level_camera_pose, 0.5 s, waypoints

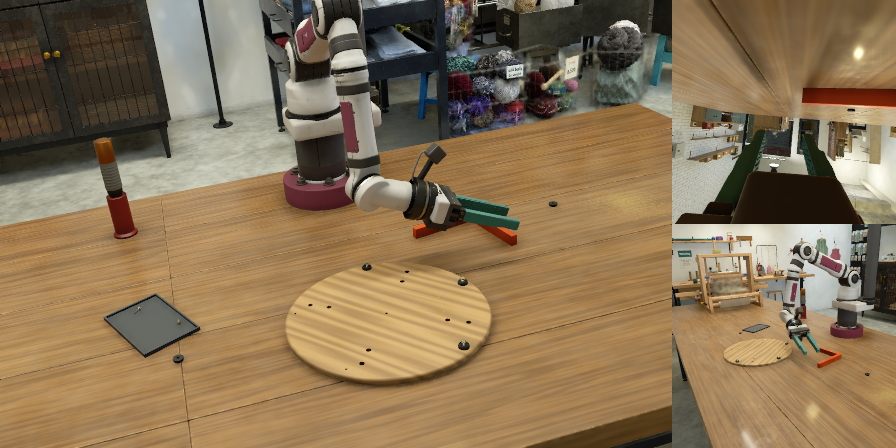R 228 565 1101, 93 35 12, -13 1 99, 42. Camera 634, -5 45 89, 99 10 0
R557641525593535512487501599042

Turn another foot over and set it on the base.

R585648562566546559433500575042
